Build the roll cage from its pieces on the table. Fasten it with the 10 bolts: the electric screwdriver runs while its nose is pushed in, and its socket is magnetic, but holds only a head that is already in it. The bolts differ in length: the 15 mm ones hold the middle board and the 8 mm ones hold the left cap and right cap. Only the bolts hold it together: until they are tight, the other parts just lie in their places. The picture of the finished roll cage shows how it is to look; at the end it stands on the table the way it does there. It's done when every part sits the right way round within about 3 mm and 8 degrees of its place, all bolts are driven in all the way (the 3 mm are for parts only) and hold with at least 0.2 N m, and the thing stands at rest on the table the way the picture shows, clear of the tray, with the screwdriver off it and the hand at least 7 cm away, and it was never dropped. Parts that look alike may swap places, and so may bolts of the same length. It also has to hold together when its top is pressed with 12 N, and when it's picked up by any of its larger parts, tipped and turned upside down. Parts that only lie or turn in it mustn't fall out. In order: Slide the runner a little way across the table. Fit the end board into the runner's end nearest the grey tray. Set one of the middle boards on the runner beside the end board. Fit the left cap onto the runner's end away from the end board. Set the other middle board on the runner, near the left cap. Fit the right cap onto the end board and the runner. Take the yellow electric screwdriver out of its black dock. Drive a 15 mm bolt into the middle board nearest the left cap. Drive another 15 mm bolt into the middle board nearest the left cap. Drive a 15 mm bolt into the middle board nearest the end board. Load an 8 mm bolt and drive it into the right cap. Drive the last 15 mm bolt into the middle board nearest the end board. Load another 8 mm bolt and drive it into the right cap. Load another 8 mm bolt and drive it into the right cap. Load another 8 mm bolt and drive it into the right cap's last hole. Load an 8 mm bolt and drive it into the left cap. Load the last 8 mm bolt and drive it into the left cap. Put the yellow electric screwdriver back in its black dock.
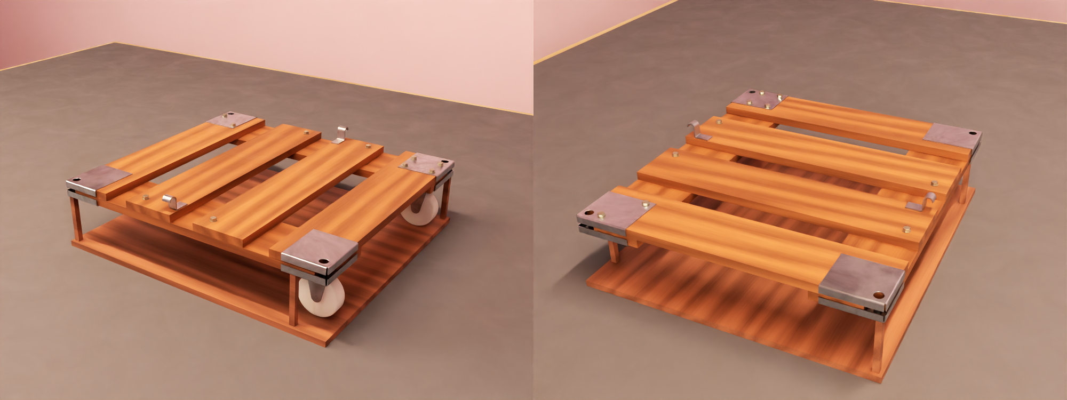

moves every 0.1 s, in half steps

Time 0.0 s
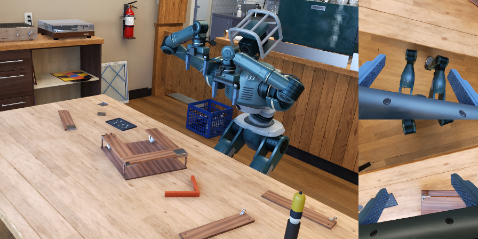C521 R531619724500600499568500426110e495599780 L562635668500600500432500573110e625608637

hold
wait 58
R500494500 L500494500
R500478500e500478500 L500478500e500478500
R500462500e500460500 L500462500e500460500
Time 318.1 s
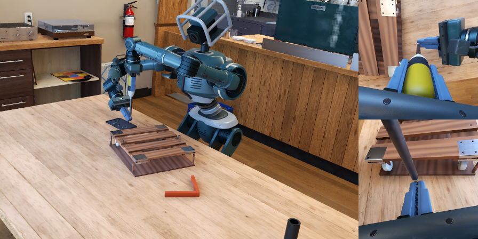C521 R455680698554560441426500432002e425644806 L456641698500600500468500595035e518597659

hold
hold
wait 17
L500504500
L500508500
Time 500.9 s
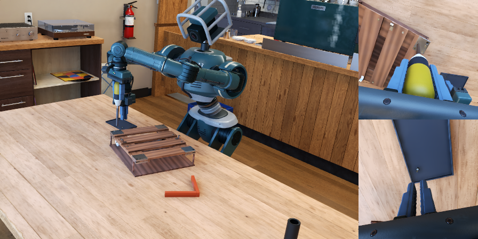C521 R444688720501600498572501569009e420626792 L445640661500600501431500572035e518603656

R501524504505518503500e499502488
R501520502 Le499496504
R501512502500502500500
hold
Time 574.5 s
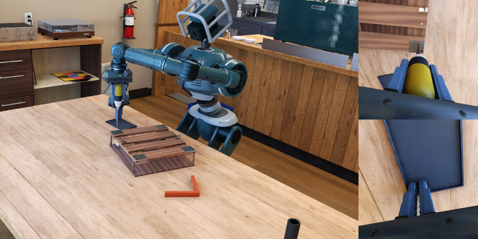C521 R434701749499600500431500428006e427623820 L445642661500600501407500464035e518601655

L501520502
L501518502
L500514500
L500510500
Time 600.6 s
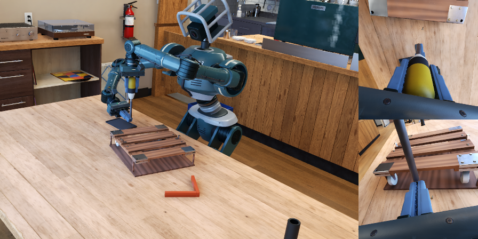C521 R455680698565528429426500432002e426642808 L455644698500600502407501464035e518600657

L502504499500510500500
R500496500 L502502501500524500500
L502500501499536498500
L501500502499540498500
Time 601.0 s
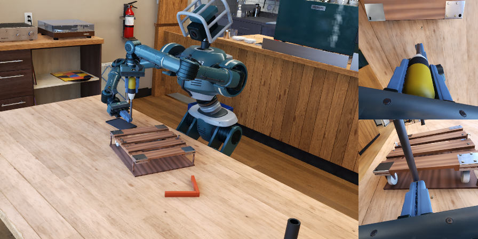C521 R456680698565528429426500432001e426642808 L455644698500600502403500475035e518600657

L501502502500540500500
L501502502500540500500
L500502500500540500500
L500500500499540498500
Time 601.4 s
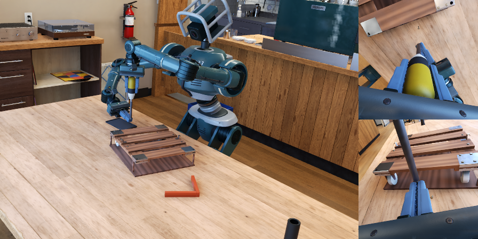C521 R455680698565528429426499432002e426642808 L455644698501600501400501508035e517601657

L502500499500540500500
L502502499500540500500
L502502499500540500500
L502500499499540498500
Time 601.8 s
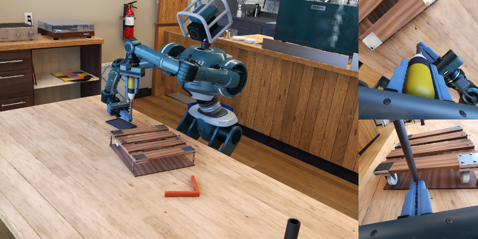C521 R455680698565528429426499432001e426642808 L456644698501600501407501537035e517602657

L502500499500538500500
L502502499500538500500
L500502500500540500500
L500500500499540498500
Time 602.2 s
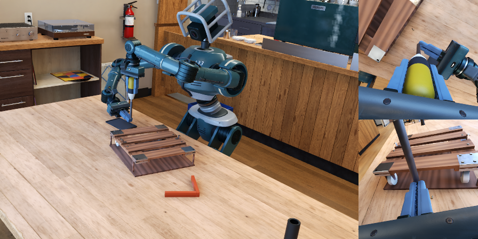C521 R456680698565528429426500432002e426642808 L456644698501600501422500562035e517603657

L500500500499538498500
L502500499500540500500
L502502499500540500500
L502500499500538500500
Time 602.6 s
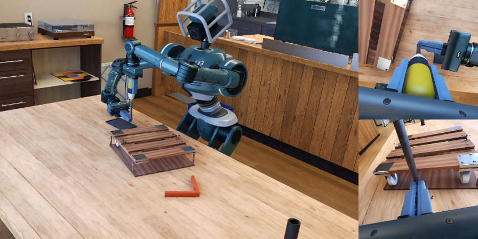C521 R456679698565528429426499432001e426642808 L456644698501600500443501582035e516603657

L502500499500540500500
L501502498498540501500
L499502498500530500500
L499500498499514498500
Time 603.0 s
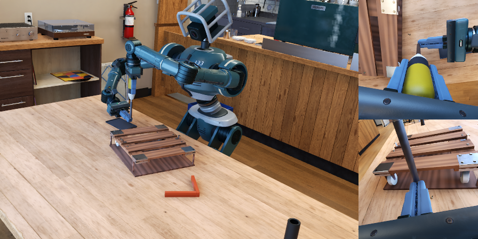C521 R455680698565528429426499433001e426642808 L456644698501600500466500594035e516604657

L500500500
L501500502498500501500
hold
hold
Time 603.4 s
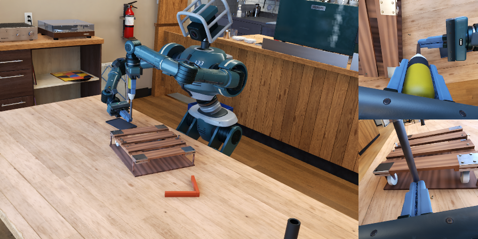C521 R455680698565528429426499432001e426642808 L456644698501600500468501595035e516604657

Le498512499
hold
hold
hold
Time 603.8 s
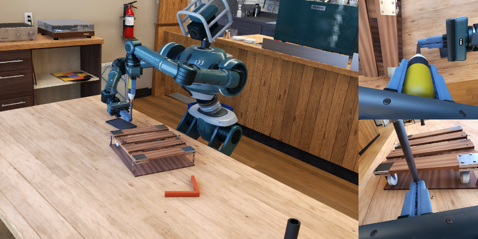C521 R455679698565528429426500432001e426642808 L456644698501600500468501595035e516606657

hold
hold
hold
hold
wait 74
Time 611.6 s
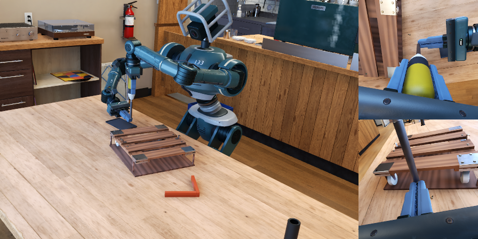C521 R455679698565528429426499432002e426642808 L456644698501600500468501595035e516606657

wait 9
R500500500499500498514
R500500500499500498507
hold
hold
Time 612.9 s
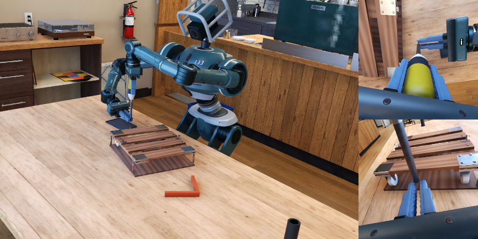C521 R455679698565527429426500432008e426642808 L456644698501600500468501595035e516606657

R501500502
R495498506
R491496511501498502500 L501498498
R482494518499498504500 L502496491500496500500
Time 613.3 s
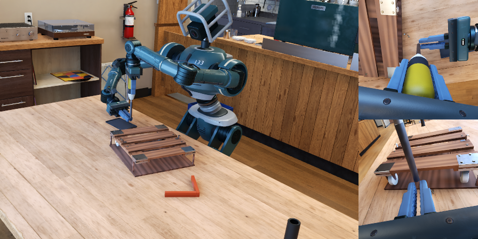C521 R455679698565527429426500432008e426641809 L456644698501600500468501595035e516606657

R479492523496496509500 L503496482500490500500e512484490
R481494520492492523500 L510492462500478500500e525474480
R485496515487486541500 L516488441500466500500
R494502502482480559500 L521482421500452500500
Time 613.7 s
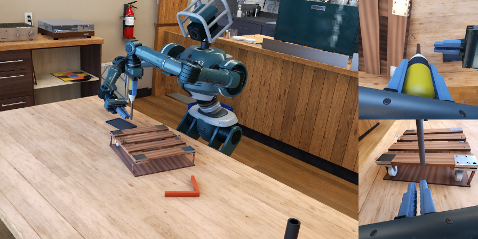C521 R451678703564533431430488429008e426639812 L457644692501600500457501590035e520603653

R500504494479472571500 L524478410500444500500
R503508489480466575500 L526480403500442500500
R503508489480460576500e486472473 L526480397500442500500
R503508489483458571500 L529480392498444501500e556478465
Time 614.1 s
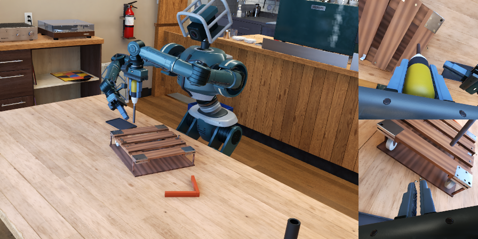C521 R451679701555557439470445422008e424634808 L463639670501600501422501562035e531601644

R502506491484456567500 L530482389498448501500e556470471
R504506491488450566500 L530486394500462500500
R504506491490444567500 L527494399500478500500
R505504490494440564500 L525502399500490500500
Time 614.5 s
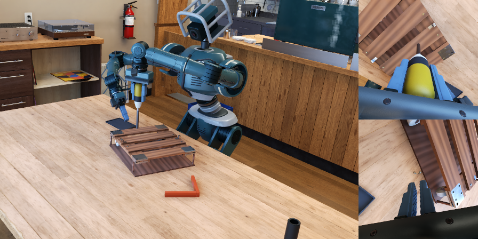C521 R451681699542576450528437428008e421629800 L469637647501600501407500538035e541598638

R504506493496436564500 L527506399
R502508491498434559500 L527508400
R502506491502432556500 L526508401
R502504491506432550500 L524508410
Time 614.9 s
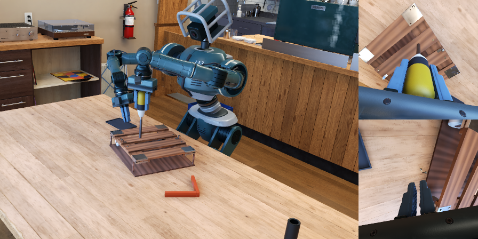C521 R452682697525590465581460456008e420626789 L474639626501600501407501536035e546601635

R502504493509434545500e502470435 L521506423
R502504491512434542500 L516504446
R503504489513434538500 L508500464
R508512483513446530500 L504500484
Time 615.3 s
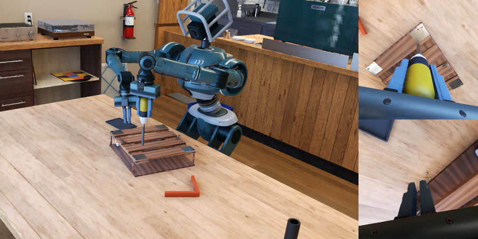C521 R452683695509598481600491500008e421620775 L478640613501600501407501536035e547601634

R511518480510460520500
R514526475505478511500
R514530471 L500496500
R515530473
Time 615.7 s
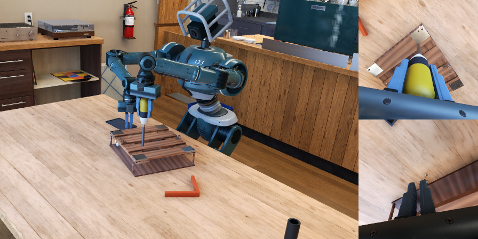C521 R454687690502599487598501519008e424621764 L478640613501600501407501536035e547601634

R512526478500500500500
R510518485
R508512491
R503506497
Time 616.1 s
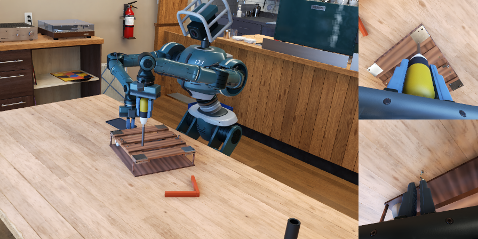C521 R457692686502599487598501519008e425624760 L478640613501600501407501536035e547601634

hold
hold
hold
R500500500
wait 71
R500502500502506499500
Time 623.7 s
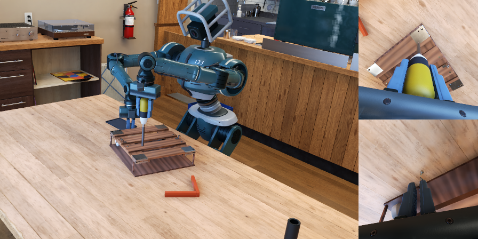C521 R457692686502599487598501518008e425624760 L478640613501600501407501536035e547601634

R502506501504514499504
R506514505506528500500
R507520510510544499500
R505524511512552499500
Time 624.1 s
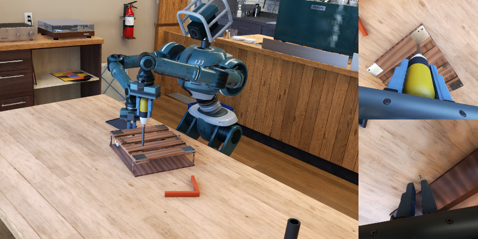C521 R458695687500600492600500499012e426625758 L478640613501600501407501536035e547601634

R507522510512550499500
R507520508510542499500
R506514507506530500500
R503508503504518501500
